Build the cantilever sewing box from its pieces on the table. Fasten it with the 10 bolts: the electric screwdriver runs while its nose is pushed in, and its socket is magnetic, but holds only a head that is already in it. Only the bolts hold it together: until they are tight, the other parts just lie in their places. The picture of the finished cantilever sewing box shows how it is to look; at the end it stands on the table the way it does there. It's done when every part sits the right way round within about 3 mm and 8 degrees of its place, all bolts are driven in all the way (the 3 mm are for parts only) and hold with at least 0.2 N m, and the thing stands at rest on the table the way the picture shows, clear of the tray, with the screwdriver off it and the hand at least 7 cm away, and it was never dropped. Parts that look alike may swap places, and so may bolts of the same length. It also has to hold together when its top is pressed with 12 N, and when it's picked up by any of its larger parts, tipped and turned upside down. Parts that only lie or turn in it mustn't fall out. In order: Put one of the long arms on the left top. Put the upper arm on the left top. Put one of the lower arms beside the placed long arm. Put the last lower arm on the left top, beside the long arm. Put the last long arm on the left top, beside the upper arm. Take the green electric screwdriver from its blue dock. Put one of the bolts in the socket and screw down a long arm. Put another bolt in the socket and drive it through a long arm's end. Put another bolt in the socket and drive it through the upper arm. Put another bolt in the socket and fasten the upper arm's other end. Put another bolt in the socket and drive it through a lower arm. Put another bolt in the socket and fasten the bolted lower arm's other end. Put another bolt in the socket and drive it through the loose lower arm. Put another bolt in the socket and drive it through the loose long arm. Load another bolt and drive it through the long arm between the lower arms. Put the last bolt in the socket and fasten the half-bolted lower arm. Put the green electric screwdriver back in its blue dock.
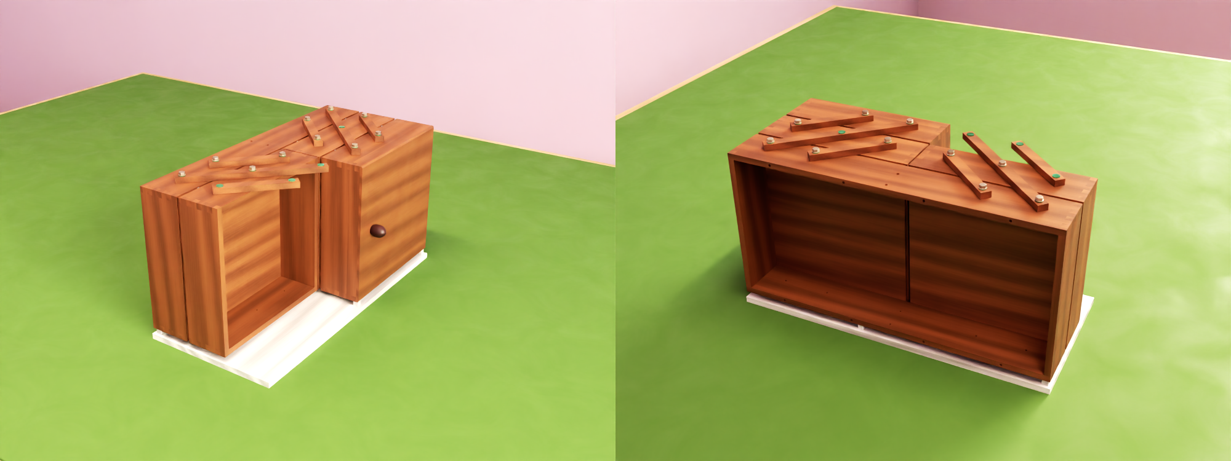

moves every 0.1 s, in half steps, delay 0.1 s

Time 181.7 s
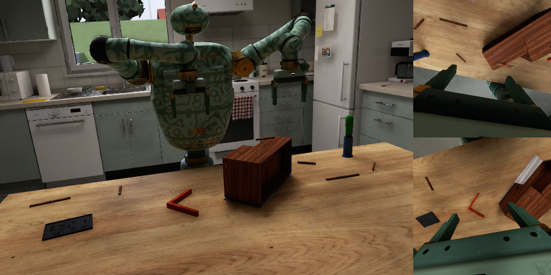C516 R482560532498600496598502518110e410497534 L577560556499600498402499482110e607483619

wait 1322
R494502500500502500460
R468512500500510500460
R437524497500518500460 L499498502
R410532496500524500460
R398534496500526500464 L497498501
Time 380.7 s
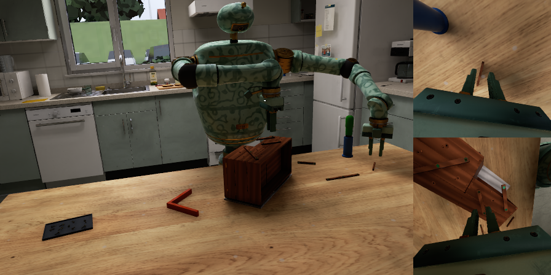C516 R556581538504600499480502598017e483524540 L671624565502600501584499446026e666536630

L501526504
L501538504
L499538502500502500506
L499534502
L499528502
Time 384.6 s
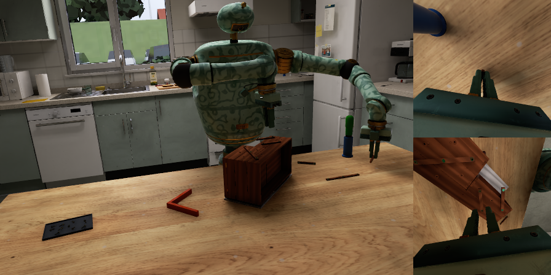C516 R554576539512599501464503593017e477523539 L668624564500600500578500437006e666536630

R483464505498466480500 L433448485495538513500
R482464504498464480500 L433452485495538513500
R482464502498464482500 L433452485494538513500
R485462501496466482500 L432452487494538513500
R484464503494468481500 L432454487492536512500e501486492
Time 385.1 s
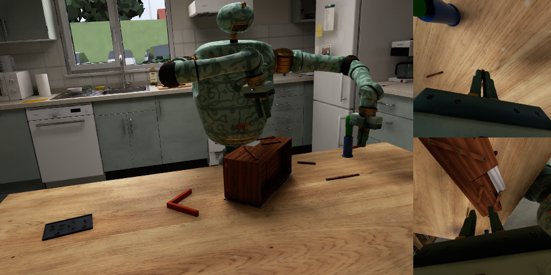C516 R550567540527596506438513577027e465522539 L651610560489599497553503415006e667532631

R484464503492468480500 L433454485490536511500
R484462503492466480500 L433452485490536511500
R485462501492468480500 L433454485490536511500
R485462501490468480500 L433456485490536511500
R484464503488468479500 L433456485488536511500
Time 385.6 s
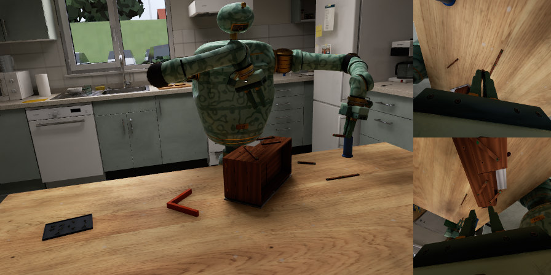C516 R546557540542590510422530555027e454522541 L634598556478597494522499402006e667530628

R483464505488468481500 L433454485485536512500
R483462505488470481500 L433452485485536512500
R484462503486470478500 L435452486486536510500
R482464502484470478500 L433452485484536509500
R482462502484472478500 L433452485484534509500
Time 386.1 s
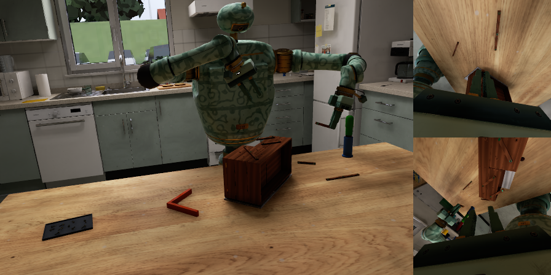C516 R541547541554583514417550527027e444523544 L616586552466594491490487401006e666529622

R483460505484472480500 L432452487483534511500
R486464504482472479500 L433450485482534511500
R490470505482474479500 L431452486480534510500
R500484506485478482500 L431454486480532510500e488490466
R514504507488484485500 L433454485480532510500
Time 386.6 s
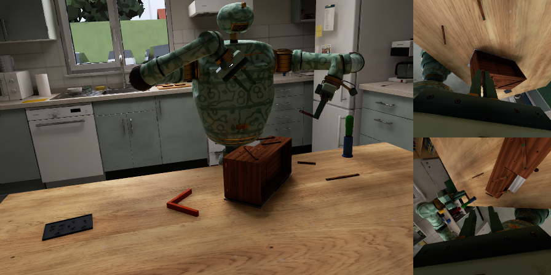C516 R538539541566574517426567497027e437524547 L599573548456589489462470413006e663528614

R521516505493490491500 L436452484480532510500
R514512503 L435452486478532509500
L435452486478532509500
L433450485476532509500
L436450484476530509500
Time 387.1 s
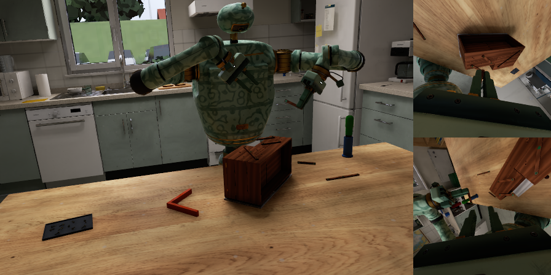C516 R541540542569570518431571487027e437528547 L581561544445583487442451434006e659526604

L436452484476530509500
L436452484474530508500
L433452485474528508500
L431458486474526508500
L427470485474526508500
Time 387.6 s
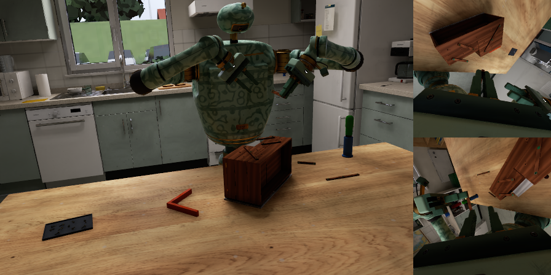C516 R540540542569570518431571487027e437528547 L564549540436576485432436464006e652524594

L431490485477524507500
L445512487483516505500
L462520493490508503500
L484514499
hold
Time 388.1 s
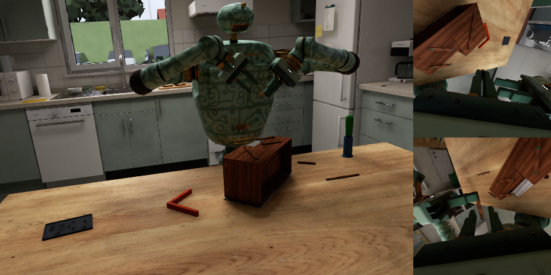C516 R540540542569570518431571488027e437528547 L549547536430570484431429488006e644527585

hold
hold
hold
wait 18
R504502501500500500494
R513512505
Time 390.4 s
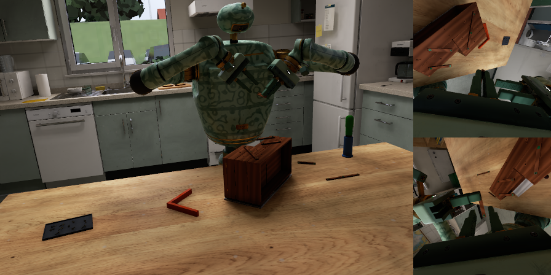C516 R540540542569570518431571488027e437528547 L548548536430570484431428488006e644527585

R525522509
R528524510
R528522510
R523520508
R519518507
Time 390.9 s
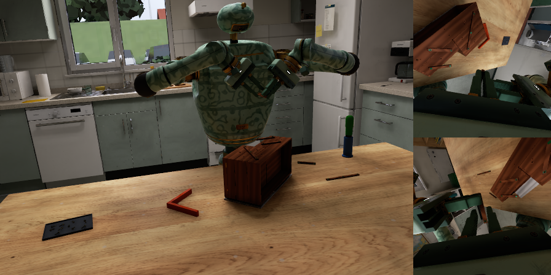C516 R547546544569570518431571488021e441530545 L548548536430570484431428488006e644527585

hold
R503502503
R499498502500500500478
hold
hold
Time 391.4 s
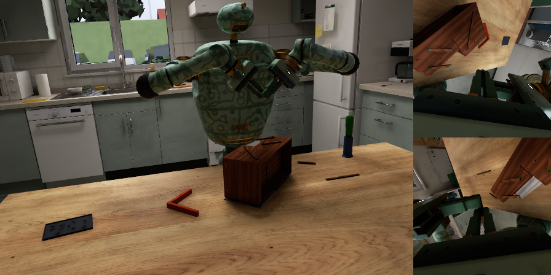C516 R548548544569570518431571488009e443532545 L548548536430570484431428488006e644527585

hold
L497500501
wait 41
L499500502500500500520
hold
hold
hold
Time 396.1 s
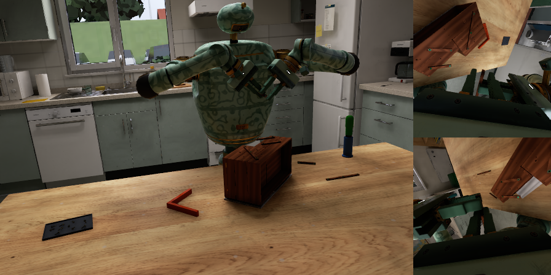C516 R549547544569570518431571487008e443531545 L548548536430570484431428488026e644527585

hold
L511486504
L529472508
R491498495499500502500 L553476518506496496500
R481496487500500506500 L572496529512490489500
R473510474497500516500 L572528538518484485500
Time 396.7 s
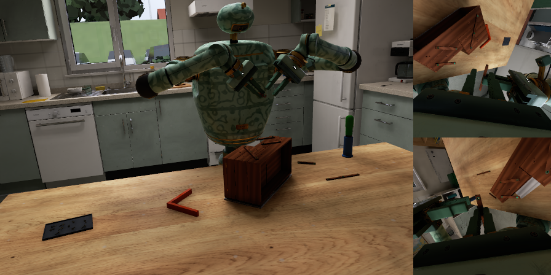C516 R547547543569571518430571487008e443531545 L556544539432572484430430485026e648525588

R471530462495502526500 L562558541521480482500
R471546456495502532500 L555576542524478481500
R470550453494502536500 L555580542522476480500
R466552450491502537500 L554580544520476479500
R466550450491502537500 L553576544520476479500
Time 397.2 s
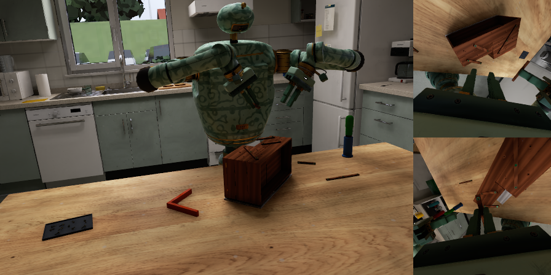C516 R540557533549586514415551486008e444525544 L572561549447584487426447459026e657525600

R465550448491500537500 L551576543518474479500
R466548446491500537500 L551574543518474479500
R468550446491502537500 L551572543515474480500
R469552449491502537500 L553574544515474480500
R473564457493502533500 L553574544514474477500
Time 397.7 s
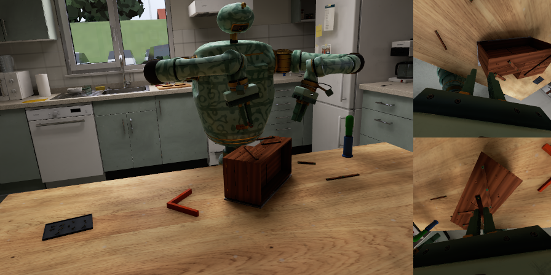C516 R531570519519598508403520484008e452519541 L586581560466593490431468435026e661529609

R476576464493500527500 L551574543512472477500
R484572478494500517500 L549572542510472478500
R492558493497500508500 L553572544510472478500
R497532501 L553574544510472478500e505510521
R499512502 L551576541508472477500
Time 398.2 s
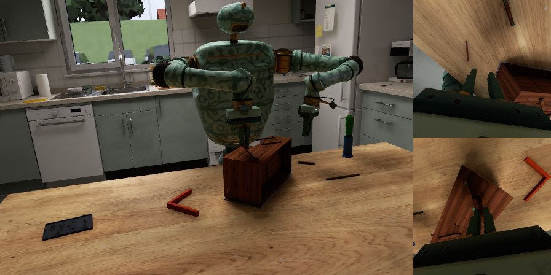C516 R526586512501600504401502484008e460522540 L600601571486599495445488417026e664533617

L543580534507476481500
L534586524505482485500
L519574513501488490500
L507556505500494494500
L500530500
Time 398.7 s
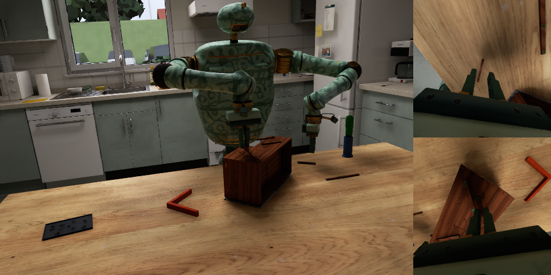C516 R526587512502600504401502484008e460523540 L608621578500600498459498409026e663539619

L500512500
hold
hold
hold
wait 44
R499500502 L499500502500500500496
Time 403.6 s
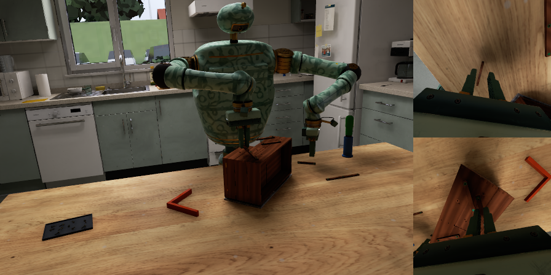C516 R526587512502600504401502484008e460522540 L608624578501600498459498409026e663541618

R494510500 L500512500
R486522497 L503530499
R484526497 L503540499
R490520499 L502540501
R497512501497500501500 L501532503
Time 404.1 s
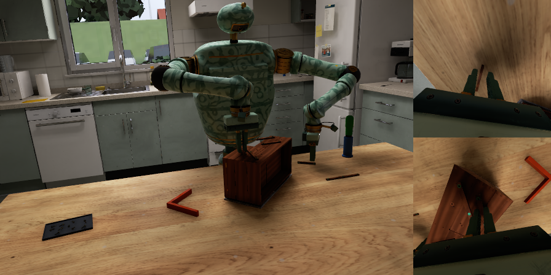C516 R524591512502600504401502484008e458525540 L609630577501600498459499409022e662543617

R499508502 L501526503
R501506503 L502514501
R500506500
hold
R500502500
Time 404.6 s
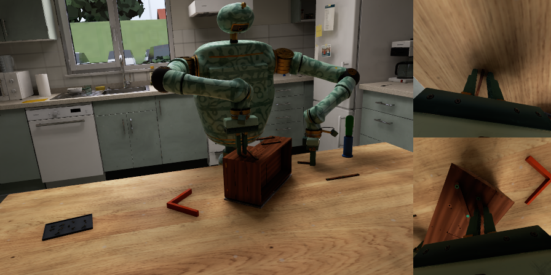C516 R524593512501600503401502484008e458526540 L609635578501600498459498409022e661546616

L500500500500500500478
hold
hold
hold
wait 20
R500500500500500500515 L498488499
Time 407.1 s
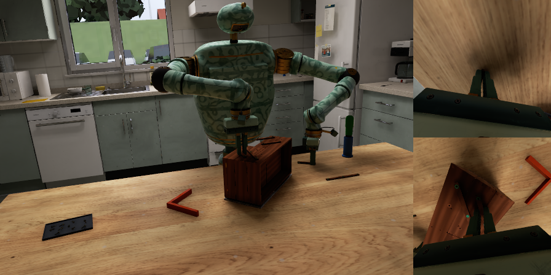C516 R524593512501600503401501484008e459526540 L609635578501600498459498409006e661546617

R500500500500500500509 L498468499
L493442495499506504500
L481420487497512509500
R499488502 L467410478497516514500
R499470502 L453412471496522518500
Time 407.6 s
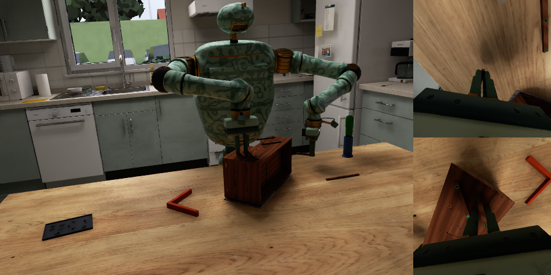C516 R524593512501600503401501484017e459526540 L606622576496600496455495411006e663541618

R501446504501500496510 L447416465495526520500
R502422513501500492500 L444418461493528521500
R508410526503500484500 L442418459490528522500
R513410541505500472500 L442416459488528521500
R521416550508498465500 L443416457488526521500
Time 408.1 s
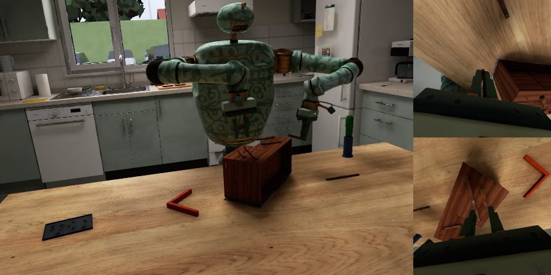C516 R525576516509599505402510484027e455519541 L592600566478597493437480425006e662535613

R521422554509498463500 L444416455488526521500
R521422554509498461500 L446418456486526521500
R521418554509498461500 L447418458485526520500
R522416552509498461500 L448418461485526520500e486478468
R522418552509498461500 L447416458485524520500
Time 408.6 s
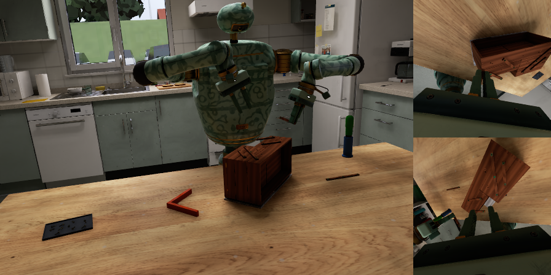C516 R531555529542590511411543485027e442519545 L578578555459590489427460445006e659530605

R523418550509498461500 L442412459482524521500
R523422548509498463500 L441412463480522521500
R525444543507500467500 L443414463481522519500
R534484531506500477500 L445416462479522518500
R530510517502500488500 L444428461479522518500
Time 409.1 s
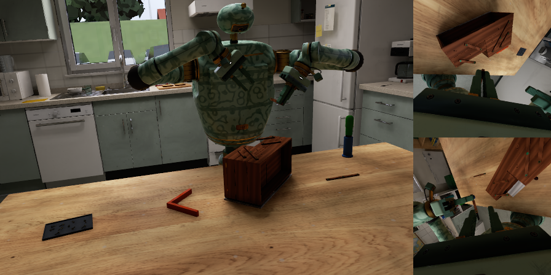C516 R537538541567572517429569487027e435524548 L563555544441580486426440469006e653525595

R519510507 L439442462479518518500
R506502502501500498500 L439466468482514515500
L450498480489508509500
L467518491496504505500
hold
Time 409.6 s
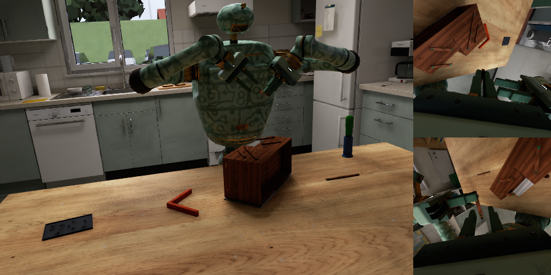C516 R540540542569570518431572488027e437527547 L549546536431570484431429488006e645525585

L497504501
hold
hold
hold
hold
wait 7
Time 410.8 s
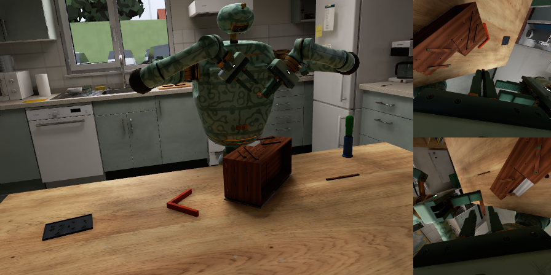C516 R540540542569570518431572488027e437527547 L548548536430570485431428488006e644526584

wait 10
R508506503500500500494
R519516507
R527524507500498500500
R528528505
R526526505
R521520505
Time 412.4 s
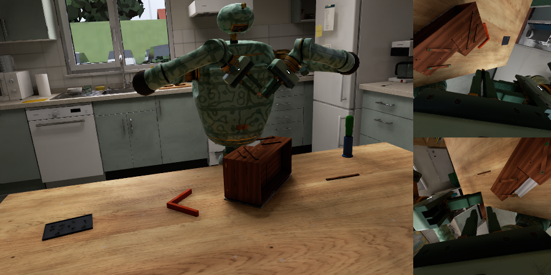C516 R545544543569570518431571487021e440529546 L548548536430570484431428488006e644526584

R515514505
hold
hold
hold
R500498500500500500478
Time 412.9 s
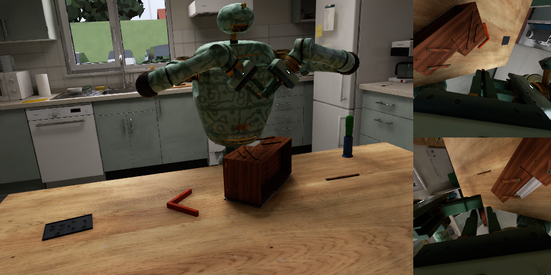C516 R548547544569570518431572487021e443531545 L548548536430570485431428488006e644526584

hold
hold
R499498502
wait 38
L499500502500500500520
hold
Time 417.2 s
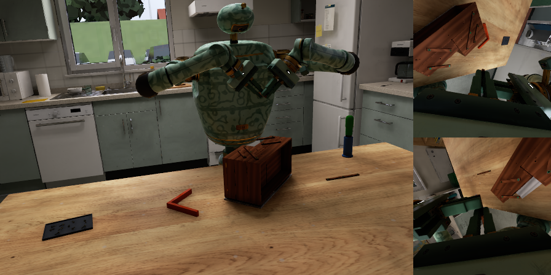C516 R548547544569570518431571488008e443531545 L548548536430570484431428488006e644526584

hold
hold
L502498501
L516484503
L534472505
R494500494499500504500 L558478510508492496500
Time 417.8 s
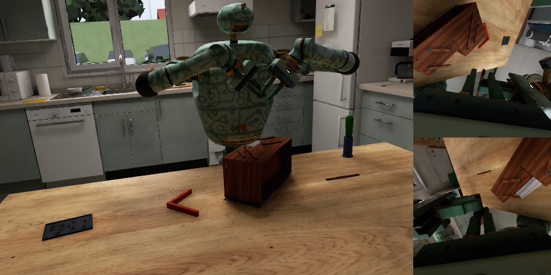C516 R548547544569570518431572487008e443531545 L549547536430570484431428488026e645526585

R486500487499500510500 L576496512518484491500
R485514476498502518500 L575520509523478489500
R493532466495502526500 L562540505524476487500
R495546458493500533500 L554554502525474488500
R494550456492500535500 L553558499524472487500
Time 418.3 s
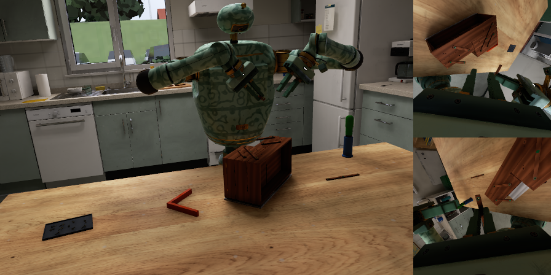C516 R546551539561578517423563487008e445527544 L566548538437576485430436468026e652524593

R494550456492502535500 L551558499524472487500
R492550457491502537500 L551556501522472486500
R492548457491502537500 L552554501522472486500
R494546458492502535500 L552552501520470486500
R494548458492502535500 L553554499520470486500
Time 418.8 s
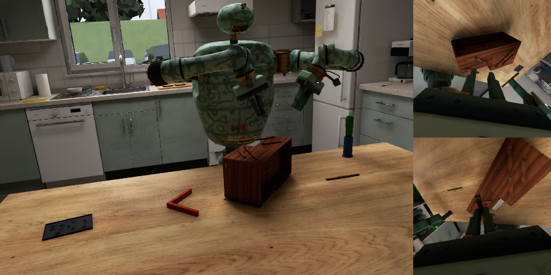C516 R544564527533594511407534484008e457519540 L579563538450585488435453440026e655525598

R494550458490502535500 L551554501518470485500
R494564462491502531500 L550554503518470485500
R493576470493502527500 L549554504516468484500
R495572483496500518500 L552554503515468486500
R499556496497500508500 L552556503513468486500
